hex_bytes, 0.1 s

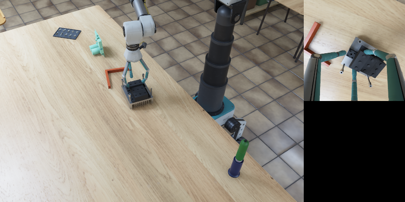R -75 1064 1167, 0 100 0, 37 0 -93, 65, tips 0 -36 199, 35 20 200, -35 20 200. Base. Camera 1141, 1 72 69, 100 -1 0

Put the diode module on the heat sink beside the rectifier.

80180681A800800800B77800800800800800800800800800800800800
